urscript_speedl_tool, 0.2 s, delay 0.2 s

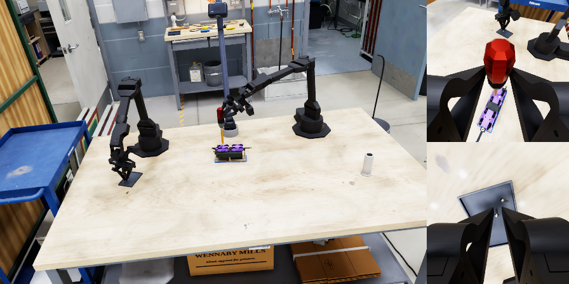R -527 979 1320, 0 100 0, -86 0 51, 12. L -25 740 1453, -78 56 -27, -32 1 95, 30. Camera 1003, -5 52 85, 100 9 0

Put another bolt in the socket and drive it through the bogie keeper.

speedl(in_tool([0.001, -0.002, 0.014, 0.00, 0.00, 0.00]), a=5) # right
rq_move(209) # right
speedl(in_tool([0.000, 0.000, 0.000, 0.00, 0.00, 0.00]), a=5) # left
rq_move(177) # left
